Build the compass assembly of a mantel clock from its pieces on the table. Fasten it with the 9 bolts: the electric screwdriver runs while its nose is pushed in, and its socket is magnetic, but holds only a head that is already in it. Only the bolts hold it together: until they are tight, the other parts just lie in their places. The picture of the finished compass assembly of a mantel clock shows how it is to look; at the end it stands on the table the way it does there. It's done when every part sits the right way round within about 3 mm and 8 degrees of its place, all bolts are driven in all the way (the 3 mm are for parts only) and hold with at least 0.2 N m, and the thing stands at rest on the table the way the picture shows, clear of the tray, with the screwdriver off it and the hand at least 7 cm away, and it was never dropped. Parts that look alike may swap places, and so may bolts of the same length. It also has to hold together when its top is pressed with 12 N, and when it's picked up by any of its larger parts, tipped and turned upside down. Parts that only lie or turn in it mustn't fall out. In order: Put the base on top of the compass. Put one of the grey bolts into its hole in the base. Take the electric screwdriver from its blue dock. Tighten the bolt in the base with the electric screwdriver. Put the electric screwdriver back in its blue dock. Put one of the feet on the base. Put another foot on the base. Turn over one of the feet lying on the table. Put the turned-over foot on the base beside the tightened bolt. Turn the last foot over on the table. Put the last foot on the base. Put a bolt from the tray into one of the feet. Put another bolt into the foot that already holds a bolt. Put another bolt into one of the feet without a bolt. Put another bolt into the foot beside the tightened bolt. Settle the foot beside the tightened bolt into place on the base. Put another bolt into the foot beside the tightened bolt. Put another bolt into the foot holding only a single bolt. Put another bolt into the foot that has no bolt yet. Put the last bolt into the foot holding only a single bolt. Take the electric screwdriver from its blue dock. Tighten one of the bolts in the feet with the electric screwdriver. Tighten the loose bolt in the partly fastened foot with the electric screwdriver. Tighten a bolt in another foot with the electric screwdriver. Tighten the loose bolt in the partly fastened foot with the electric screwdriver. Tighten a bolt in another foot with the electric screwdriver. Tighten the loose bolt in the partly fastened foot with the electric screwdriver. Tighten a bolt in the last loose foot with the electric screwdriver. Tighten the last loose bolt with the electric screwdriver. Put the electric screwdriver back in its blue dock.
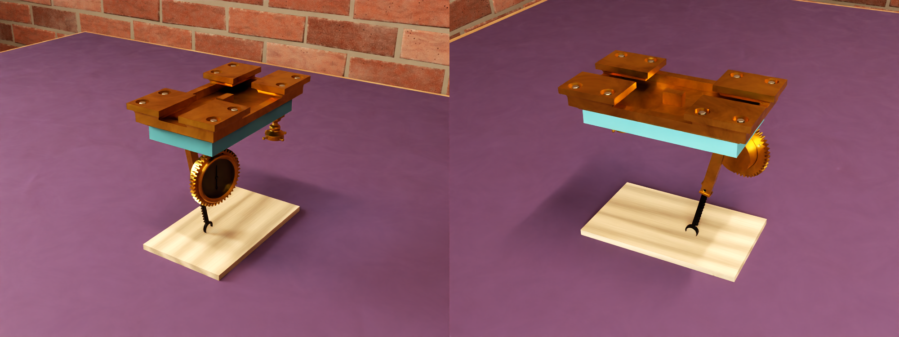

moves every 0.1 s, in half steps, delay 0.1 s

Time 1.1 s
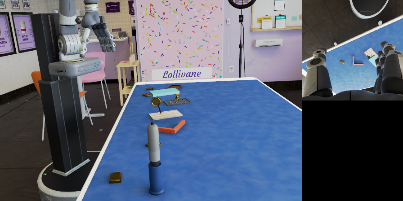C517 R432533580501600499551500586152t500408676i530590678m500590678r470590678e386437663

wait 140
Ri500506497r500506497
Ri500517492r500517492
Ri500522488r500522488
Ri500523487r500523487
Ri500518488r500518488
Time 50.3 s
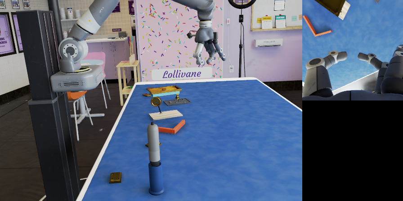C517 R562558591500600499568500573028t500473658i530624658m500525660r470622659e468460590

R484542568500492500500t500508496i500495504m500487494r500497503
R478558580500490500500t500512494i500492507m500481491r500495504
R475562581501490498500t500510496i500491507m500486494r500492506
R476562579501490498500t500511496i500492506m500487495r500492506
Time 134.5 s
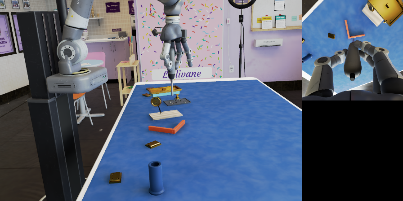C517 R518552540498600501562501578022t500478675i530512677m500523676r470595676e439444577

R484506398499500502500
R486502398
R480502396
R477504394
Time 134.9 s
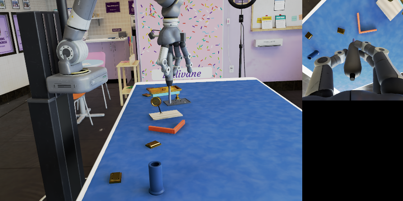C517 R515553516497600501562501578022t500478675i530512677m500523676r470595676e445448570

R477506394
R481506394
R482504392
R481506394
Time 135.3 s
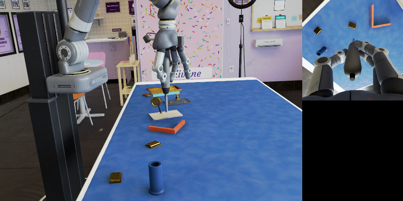C517 R510555493497600501562501578022t500478675i530512677m500523676r470595676e451454559

R478508397
R476510396
R477508394
R478508392
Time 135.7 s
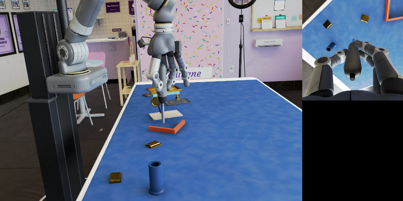C517 R505557469497600501562501578022t500478675i530512677m500523676r470595676e454463544

R479508395e515556434
R481506394
R483502395
R481504403
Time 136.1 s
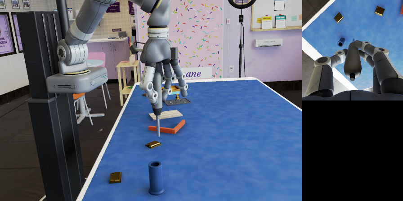C517 R501558445496600501562501578022t500478675i530512677m500523676r470595676e456478527

R483508415
R489514438
R495524464497500501500
R500522487
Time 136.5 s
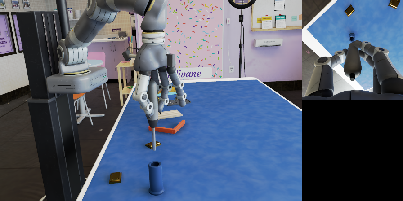C517 R498562429496600501562501578022t500478675i530512677m500523676r470595676e455492515

R503508499m500484494
hold
hold
hold
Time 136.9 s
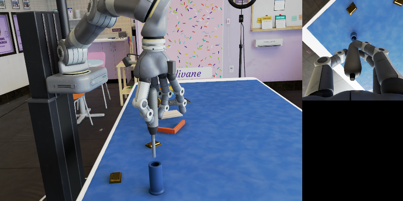C517 R498564428496600500562502578022t500478675i530512677m500523676r470595676e455493515

hold
hold
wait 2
R499506502
R499518502
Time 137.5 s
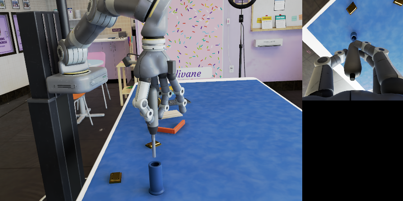C517 R498565428496600500562502578022t500478675i530512677m500523676r470595676e455493515

R501534503
R503548504
R501562503
R499570502
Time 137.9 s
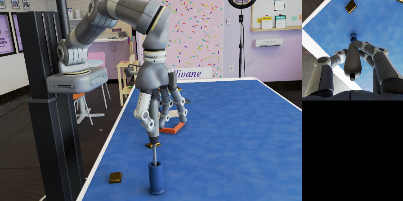C517 R498575428496600500562502578022t500478675i530512677m500523676r470595676e457494515

R499568502
R504556502
R503538499
R501522498
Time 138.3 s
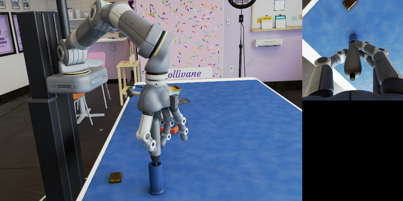C517 R499589428496600500562502578022t500478674i530512677m500523676r470595676e458498514

R498512499
R500516500
R500516500
Ri500488495
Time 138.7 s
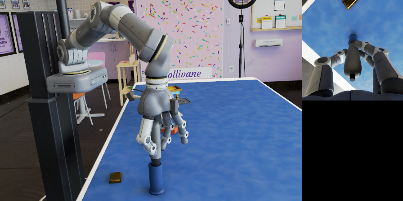C517 R499589428496600500562502578022t500478674i530511677m500523676r470595676e458499514

hold
R500516500t500517493
hold
R498514499
R498508499
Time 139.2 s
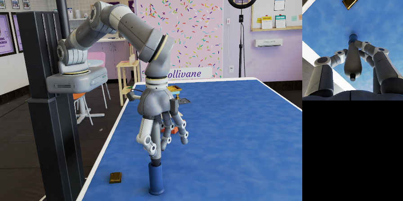C517 R498589428496600500562502578022t500478674i530512677m500523676r470595676e458499514

R500500500
R500490500
R500482500
R499478502m500483494
